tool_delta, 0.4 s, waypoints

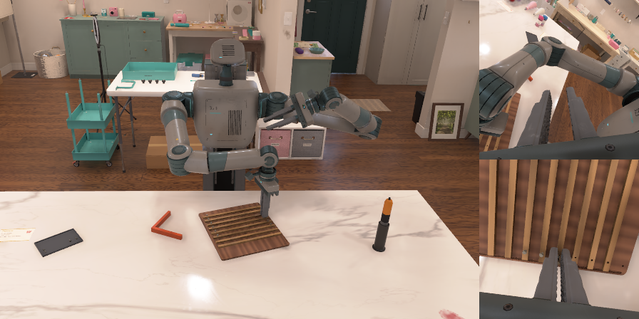R 126 977 1450, -1 100 1, -36 -1 93, 6. L 127 625 1548, -91 42 -3, -32 -65 69, 24. Base. Camera 1775, 1 45 89, 100 -3 0

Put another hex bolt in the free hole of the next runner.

R499502504500499501494 L500500500 B500500500
